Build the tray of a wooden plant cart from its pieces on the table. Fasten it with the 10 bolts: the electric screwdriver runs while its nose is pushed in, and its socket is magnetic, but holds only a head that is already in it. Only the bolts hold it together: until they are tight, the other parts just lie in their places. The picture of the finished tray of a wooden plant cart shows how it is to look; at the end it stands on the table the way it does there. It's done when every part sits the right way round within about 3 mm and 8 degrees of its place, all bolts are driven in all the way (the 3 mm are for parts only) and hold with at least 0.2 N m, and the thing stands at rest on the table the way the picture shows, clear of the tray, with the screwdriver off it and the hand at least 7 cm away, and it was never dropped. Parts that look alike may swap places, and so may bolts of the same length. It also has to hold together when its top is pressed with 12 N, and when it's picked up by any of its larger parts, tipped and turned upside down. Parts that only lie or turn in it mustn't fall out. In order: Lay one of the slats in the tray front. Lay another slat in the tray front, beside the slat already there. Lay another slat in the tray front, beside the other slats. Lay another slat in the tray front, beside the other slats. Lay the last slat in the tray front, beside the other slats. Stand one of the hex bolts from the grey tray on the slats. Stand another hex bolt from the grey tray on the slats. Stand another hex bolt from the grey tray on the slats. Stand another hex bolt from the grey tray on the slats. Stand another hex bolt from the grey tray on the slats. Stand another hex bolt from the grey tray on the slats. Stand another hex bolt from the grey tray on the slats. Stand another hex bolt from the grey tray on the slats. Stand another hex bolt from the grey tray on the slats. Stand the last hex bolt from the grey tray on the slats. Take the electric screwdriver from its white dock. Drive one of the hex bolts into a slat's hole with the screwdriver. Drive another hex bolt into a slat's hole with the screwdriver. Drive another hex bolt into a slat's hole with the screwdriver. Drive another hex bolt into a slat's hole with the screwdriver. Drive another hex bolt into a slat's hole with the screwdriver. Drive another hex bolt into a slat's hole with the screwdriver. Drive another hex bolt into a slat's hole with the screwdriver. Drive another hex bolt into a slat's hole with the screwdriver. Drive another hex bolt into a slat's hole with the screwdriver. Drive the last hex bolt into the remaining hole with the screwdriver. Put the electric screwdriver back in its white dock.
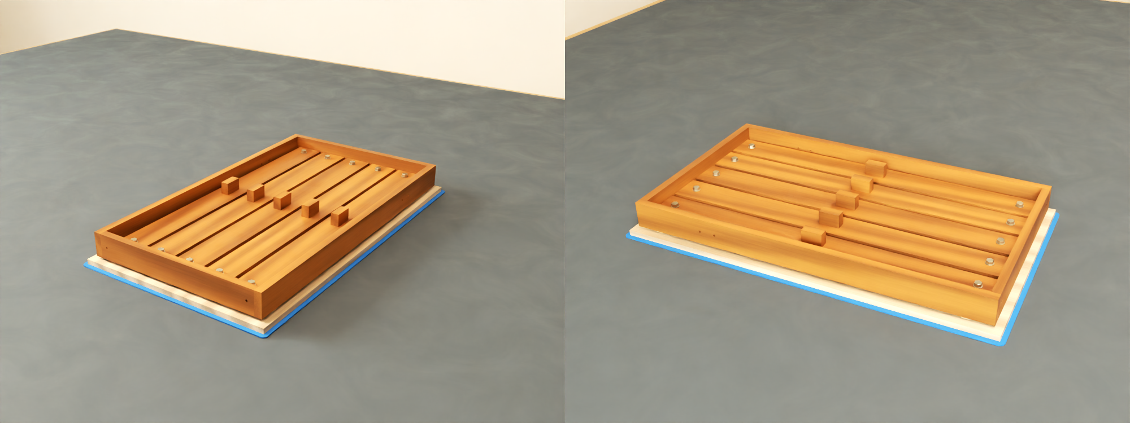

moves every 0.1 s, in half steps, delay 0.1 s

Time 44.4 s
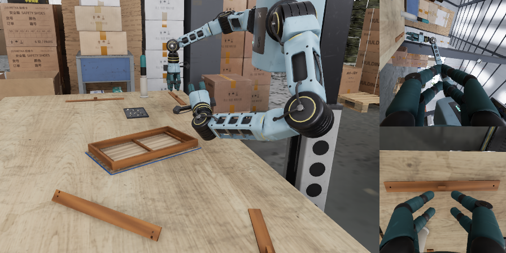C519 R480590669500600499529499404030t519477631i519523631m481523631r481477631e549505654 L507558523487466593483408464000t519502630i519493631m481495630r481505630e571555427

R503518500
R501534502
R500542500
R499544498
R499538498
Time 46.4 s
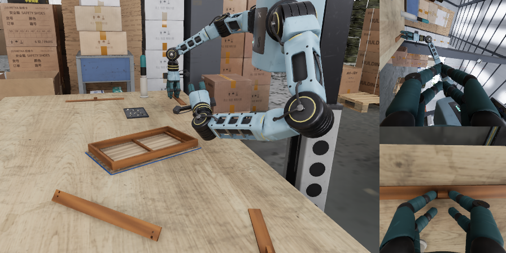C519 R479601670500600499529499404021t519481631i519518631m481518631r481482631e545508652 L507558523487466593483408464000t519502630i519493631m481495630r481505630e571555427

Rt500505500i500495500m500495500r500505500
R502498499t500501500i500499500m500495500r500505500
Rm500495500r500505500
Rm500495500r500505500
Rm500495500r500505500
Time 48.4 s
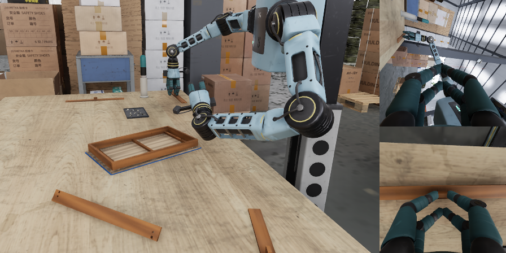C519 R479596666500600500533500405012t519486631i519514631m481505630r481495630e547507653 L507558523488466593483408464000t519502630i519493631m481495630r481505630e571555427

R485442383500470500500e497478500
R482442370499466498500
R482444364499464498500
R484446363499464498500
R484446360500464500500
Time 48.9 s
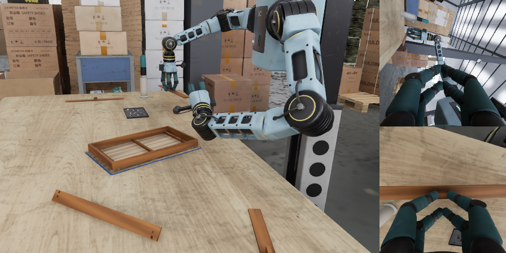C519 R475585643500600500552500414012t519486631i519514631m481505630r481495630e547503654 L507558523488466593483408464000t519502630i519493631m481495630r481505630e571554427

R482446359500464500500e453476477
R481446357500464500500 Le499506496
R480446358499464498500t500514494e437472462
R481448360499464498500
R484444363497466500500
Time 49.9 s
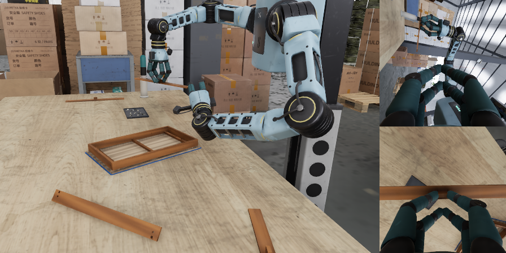C519 R467564590500600500585500447012t519486631i519514631m481505630r481495630e526494639 L507558523487466593483408464000t519502630i519493631m481495630r481505630e571555426

R483446366497464500500
R486446366498464501500
R489446363498464501500
R488446362498464501500
R488448362498466501500
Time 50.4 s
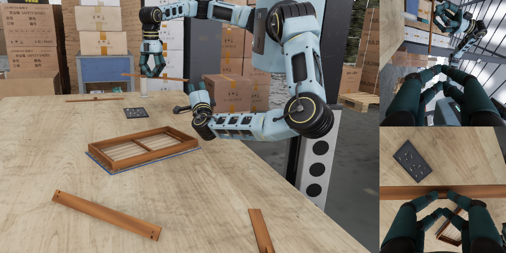C519 R463554564501600500595499469012t519486630i519514631m481505630r481495630e514489623 L507558523487466593483408464000t519502630i519493631m481495630r481505630e571555426

R488452365498468501500
R490458370498472501500e472486383
R494466375498478501500
R498474385498486501500
R498486398
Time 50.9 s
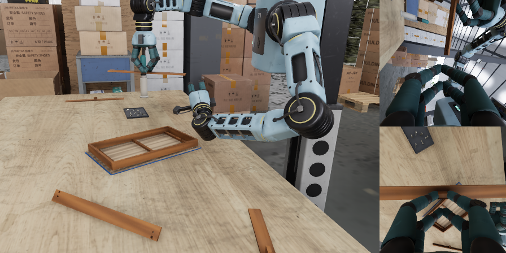C519 R460546538501600500599499488012t519486630i519514631m481505630r481495630e507487601 L507558523487466593483408464000t519502630i519493631m481495630r481505630e571555426

R498494416
R501500438
R501500459
hold
hold
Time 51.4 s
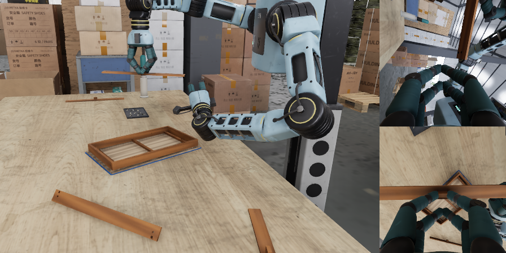C519 R459545523501600500600499490012t519486630i519514631m481505630r481495630e506487586 L507558523487466593483408464000t519502630i519493631m481495630r481505630e571555426

hold
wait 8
Ri500477488
hold
hold
hold
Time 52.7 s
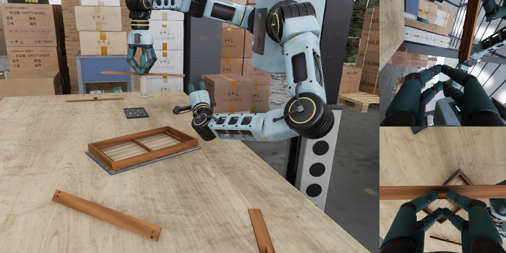C519 R459545522500600500599500490012t519486630i519514631m481505630r481495630e506488585 L507558523487466593483408464000t519502630i519493631m481495630r481505630e571555426

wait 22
R505500503
R510498505
R511498506
R512496508
R512496508
R511496506
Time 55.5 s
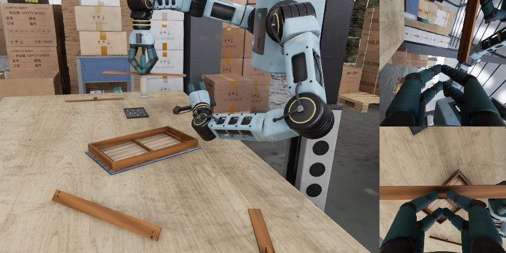C519 R460545523500600499599500490012t519486630i519514631m481505630r481495630e506487586 L507558523488466593483408464000t519502630i519493631m481495630r481505630e571555426

hold
hold
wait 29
Rt500513495
hold
Ri500477488
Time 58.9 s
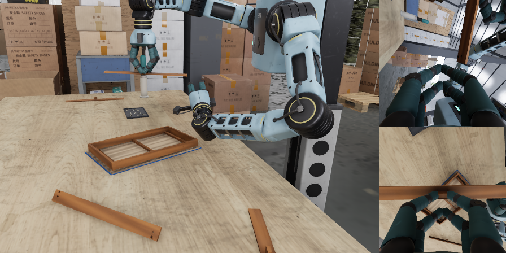C519 R461544523500600500599500490012t519486631i519514631m481505630r481495630e506487587 L507558523487466593483408464000t519502630i519493631m481495630r481505630e571555426

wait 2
Rt500514494
R501500504
R502500514
R501500528
R498500552
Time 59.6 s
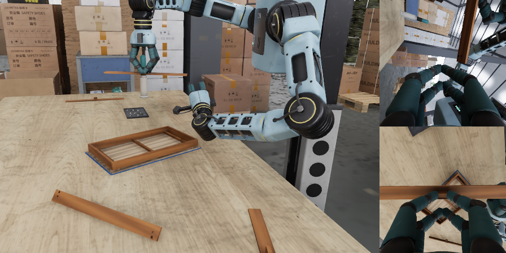C519 R461545524500600499599500490012t519486631i519514631m481505630r481495630e506487587 L507558523487466593483408464000t519502630i519493631m481495630r481505630e571555426

R495500576500498500500
R492502600500492500500
R493506613500484500500
R498514610502466499500
R505522600502446499500
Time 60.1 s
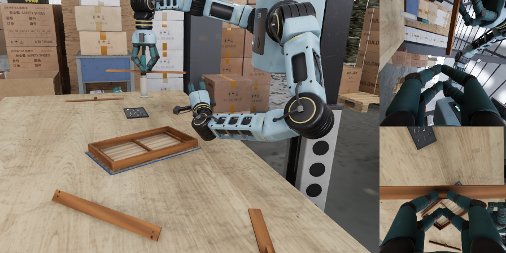C519 R460545540500600499600500495012t519486631i519514631m481505630r481495630e507486600 L507558523488466593483408464000t519502630i519493631m481495630r481505630e571555426

R512530583502424499500
R515536569500408500500
R516540561500402500500
R518542556500400500500e515520548
R515542556502398499500
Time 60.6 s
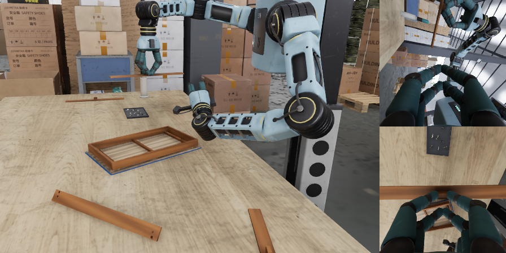C519 R462552555500600500589500546012t519486631i519514631m481505630r481495630e510490615 L507558523488466593483408464000t519502630i519493631m481495630r481505630e571555426

R516542558502394499500
R516542558500392500500
R519542558500390500500
R516542558500392500500
R518542556500392500500
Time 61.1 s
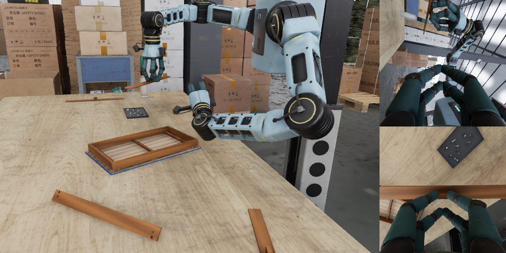C519 R466560566501600500536499593012t519486631i519514631m481505630r481495630e514494624 L507558523488466593483408464000t519502630i519493631m481495630r481505630e571555426

R515540553500394500500e523516538
R516540552500396500500
R516540555500396500500
R516542555500394500500
R516542558500394500500
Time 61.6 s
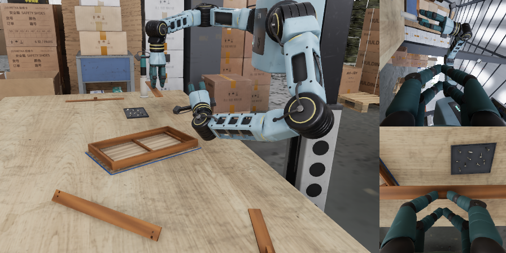C519 R469568577500600501467499594012t519486631i519514631m481505630r481495630e518498632 L507558523488466593483408464000t519502630i519493631m481495630r481505630e571555426

R517544559500392500500
R517544559500392500500e529514533
R518544556500394500500
R515538551500402500500
R514532543500414500500
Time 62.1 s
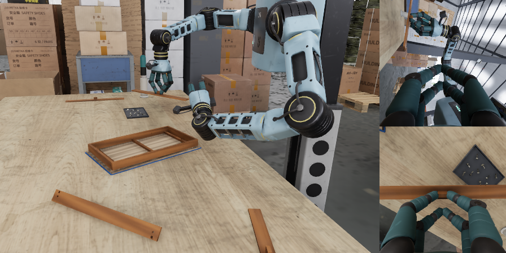C519 R472577589500600500413500549012t519486631i519514631m481505630r481495630e524501639 L507558523488466593483408464000t519502630i519493631m481495630r481505630e571555426

R511524533500434500500
R508516522501454502500
R505508512501474502500
hold
R501500502500494500500
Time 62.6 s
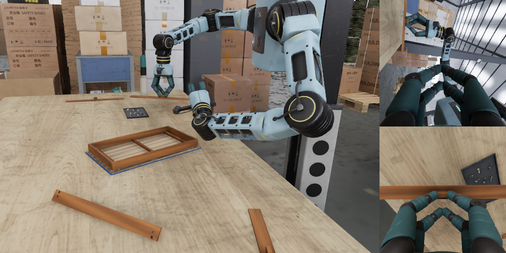C519 R473581595499600501401499513012t519486631i519514631m481505630r481495630e528503642 L507558523488466593483408464000t519502630i519493631m481495630r481505630e571555427

hold
hold
hold
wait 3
B500500504
B500500513
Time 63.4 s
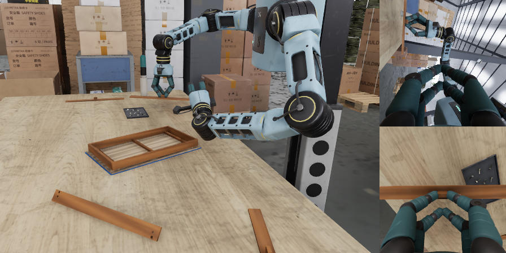C519 R473581595499600500401499511012t519486631i519514631m481505630r481495630e528503642 L507558523487466593483408464000t519502630i519493631m481495630r481505630e571555427

B500500524
B500500536
B500501547
B500501557
B500500565
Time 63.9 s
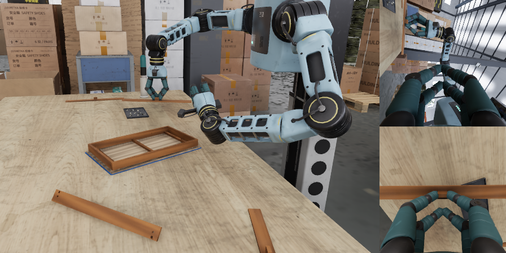C519 R466581580499600500400499499012t519486631i519514631m481505630r481495630e517503635 L508558513476466591488408462000t519502630i519493631m481495630r481505630e581555425

B500500572
B500501577
B500501580
B500501581
B500501581
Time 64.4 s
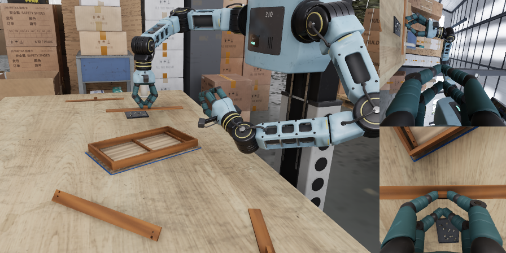C519 R457581545499600500404499473012t519486631i519514631m481505630r481495630e492503613 L516558492453466581498408460000t519502630i519493631m481495630r481505630e609554426

B500500579
B500500575
B500501569
B500501562
B500500554
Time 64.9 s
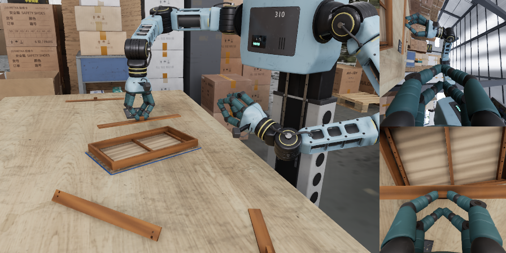C519 R458581509499600500415499448012t519486631i519514631m481505630r481495630e473503582 L529558473433466566509408461000t519502630i519493631m481495630r481505630e637554436

B500500543
B500500532
B500500520
B500500509
hold
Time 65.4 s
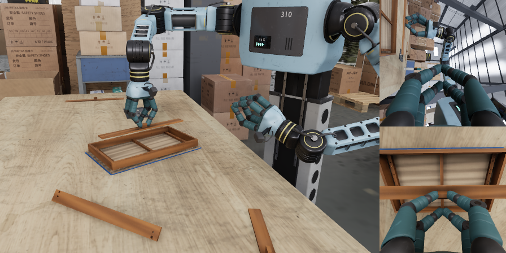C519 R462581492499600500422499437012t519486631i519514631m481505630r481495630e467503565 L537558466425466557514408463000t519502630i519493631m481495630r481505630e650554444

hold
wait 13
R501500502
R501504504
R498512507
R497524508
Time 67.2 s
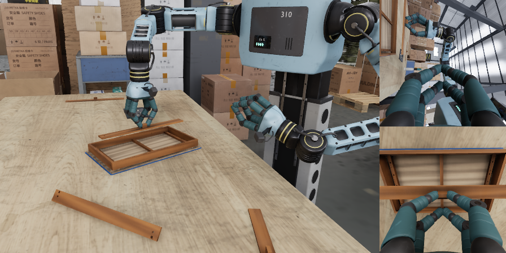C519 R462581493499600500422499438012t519486631i519514631m481505630r481495630e467503565 L536558466425466557514408463000t519502630i519493631m481495630r481505630e650555444

R497530508
R500528506
R501522504
hold
R501506502
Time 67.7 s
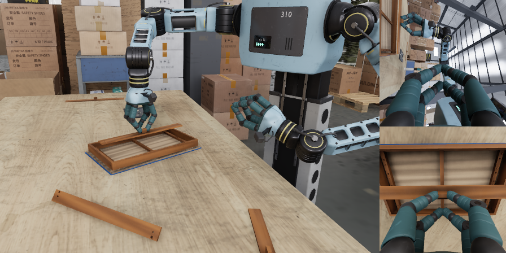C519 R461586494499600500422500438012t519486631i519514631m481505630r481495630e467505565 L536558466425466557514408463000t519502630i519493631m481495630r481505630e650554444

hold
hold
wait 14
R501502502502500499500
R504510502506500492500
R505516503509500486500
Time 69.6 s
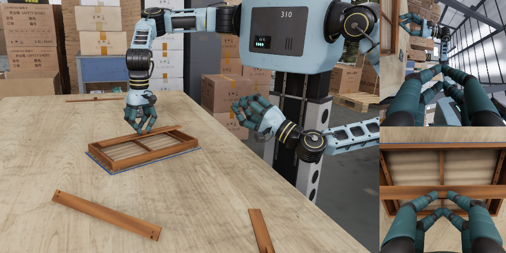C519 R461587494499600500422500438012t519486631i519514631m481505630r481495630e467506565 L536558466425466557514408463000t519502630i519493631m481495630r481505630e650555444

R506522500509500486500
R503522500508500491500
R499518498
R497516497
R497514497497500503500
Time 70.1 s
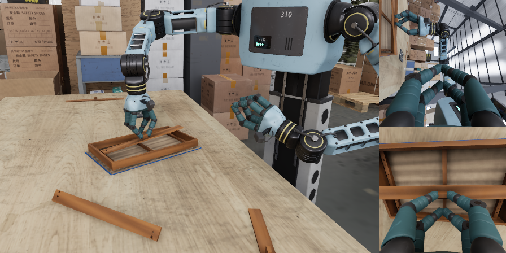C519 R462591494507600505422509438012t519486631i519514631m481505630r481495630e467508561 L536558466425466557514408463000t519502630i519493631m481495630r481505630e650554444

R502514499494500505500
R501514502492500509500i500478489
R504512505492500509500
R504512505492500509500
R504512505
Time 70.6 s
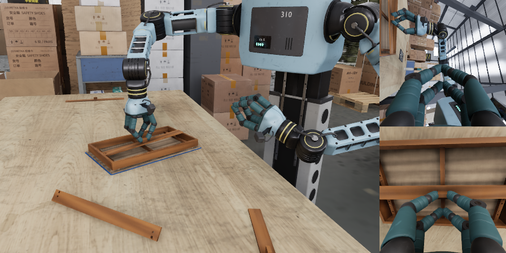C519 R461594494503600503422504438012t519486631i519514631m481505630r481495630e467509561 L537558466425466557514408463000t519502630i519493631m481495630r481505630e650554444

R503510503
R501508502
R503506500
R503506500
hold
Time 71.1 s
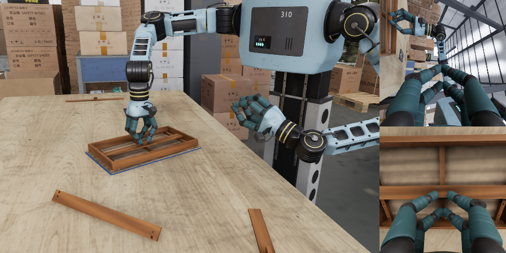C519 R462596494501600500422501437012t519486631i519514631m481505630r481495630e467509562 L536558466425466557514408463000t519502630i519493631m481495630r481505630e650555444

Rt500509497i500485494m500487494r500513494
Rt500501500i500499500m500500499r500500499 Lt500477484m500535471r500465471
Rt500497501i500504501m500504501r500496501
Rt500495500i500506500m500506500r500494500
Rt500489500i500512500m500514501r500486501 Lt500479485
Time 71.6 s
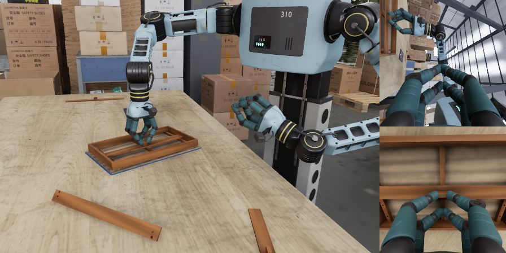C519 R462597494501600500422501437010t519487630i519513630m481506629r481494629e467509562 L537558466425466557514408463000t519499628i519494631m481497630r481503630e650554444

Rt500493500i500507500m500514501r500486501 Lt500481487
Ri500506501
Ri500503501
R501498502i500503501m500503500
R501494502
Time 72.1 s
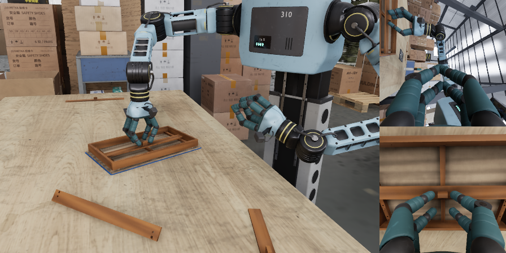C519 R462597494501600500422501437027t519478631i519522631m481521631r481479631e467510562 L537558466425466557514408463000t519498627i519494631m481497630r481503630e650555444

R501486502r500499500
R501466502i500501500
R500450500i500499500
R500446500
R500452500
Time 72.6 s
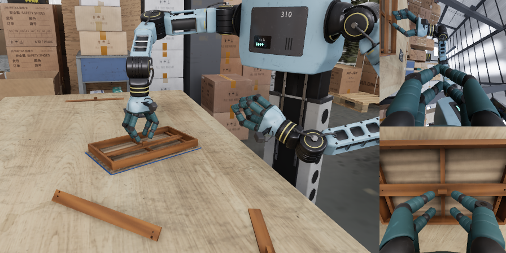C519 R462592494500600500422500437029t519478631i519523631m481522631r481478631e467508563 L536558466425466557514408463000t519498627i519494631m481497630r481503630e650555444

hold
hold
R500494500
hold
hold
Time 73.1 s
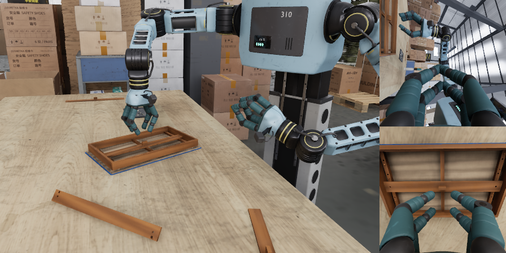C519 R461587494500600500422501437028t519478631i519522631m481522631r481478631e467506565 L536558466425466557514408463000t519498627i519494631m481497630r481503630e650555444

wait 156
R501496502500502500500
R501492504500504500500
R496486511500512500500t500499500i500501500m500501500r500499500
R489482521500524500500
R476482534500544500500
R461484550501566502500e506488543
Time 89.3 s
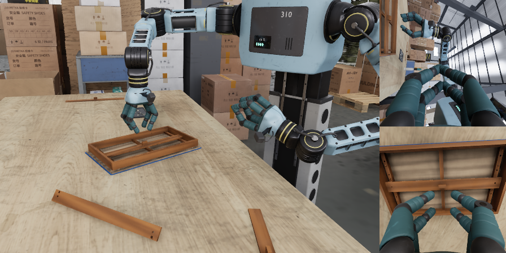C519 R461586495501600500419501442029t519477631i519523631m481523631r481478631e467506566 L537558466425466557514408463000t519498627i519494631m481497630r481503630e650555444

R452488563501586502500 Le499500498
R443492571501598502500e510492557
R440498577501604502500 Le500508497
R435496575501602502500e512492550
R435498575501602502500 Le502506499
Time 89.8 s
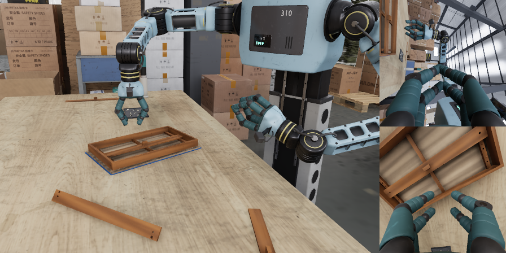C519 R452584506500600500400500492030t519477631i519523631m481523631r481477631e469505576 L536558466425466557514408463000t519498627i519494631m481497630r481503630e650554444

R435496575501604502500e513494545
R435496578501606502500
R435496578501608502500
R438498578501606502500
R437498574501604502500
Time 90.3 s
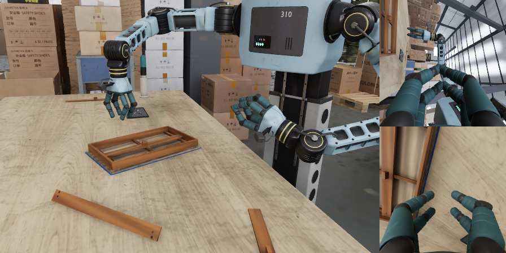C519 R440583521501600501419500559030t519477631i519523631m481523631r481477631e472504585 L536558466425466557514408463000t519498627i519494631m481497630r481503630e650554444

R439496572501602502500
R437496574501604502500
R438494575501604502500
R438494575501604502500
R438494575501602502500
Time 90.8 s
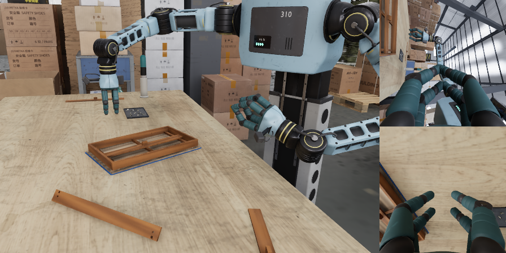C519 R427583535501600501477500597030t519477631i519523631m481523631r481477631e474505590 L536558466425466557514408463000t519498627i519494631m481497630r481503630e650554444

R438494575501604502500
R438496578501606502500
R437496579501608502500
R440496577501604502500
R447496567501594502500e494496487
